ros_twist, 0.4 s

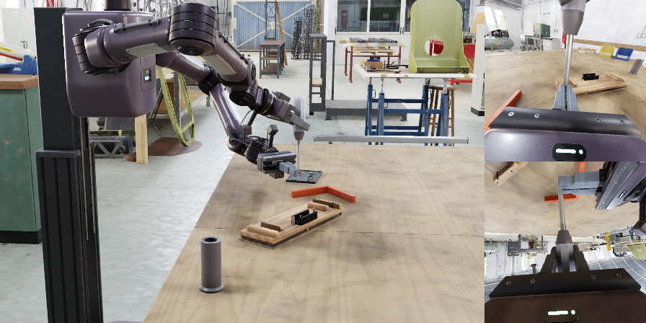R 550 34 983, 72 47 -51, -55 83 0, 29. L 537 37 849, 58 -81 -10, -81 -59 0, 2. Base. Camera 560 -1653 1265, -10 97 -22, 99 10 0

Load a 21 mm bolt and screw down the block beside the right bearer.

right_twist: {linear: {x: 0.000, y: 0.000, z: 0.000}, angular: {x: 0.00, y: 0.00, z: 0.00}}
right_gripper: {position: 0.000}
left_twist: {linear: {x: 0.000, y: 0.000, z: 0.000}, angular: {x: 0.00, y: 0.00, z: 0.00}}
left_gripper: {position: 0.015}
cmd_vel: {linear: {x: 0.000, y: 0.000}, angular: {z: 0.000}}
